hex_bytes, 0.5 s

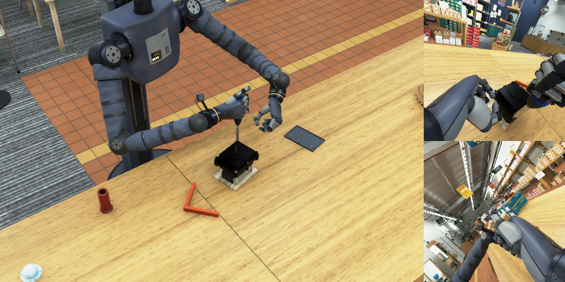R 113 1129 1520, 41 -2 91, 90 -18 -41, 0, tips 67 94 79, 22 39 76, 5 36 74, -11 34 72, -28 42 75. L 171 1256 1459, -71 61 -35, -45 0 89, 4, tips 18 -33 107, 18 -61 108, 6 -43 74, -10 -40 66, -21 -39 60. Base. Camera 1415, 0 67 74, 100 1 0

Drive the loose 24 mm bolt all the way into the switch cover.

75B7DA82B800800800FFF800800800800800800800800800800800800800800800800800800800800800F72800800800800800800800800800800800800800800800800800800
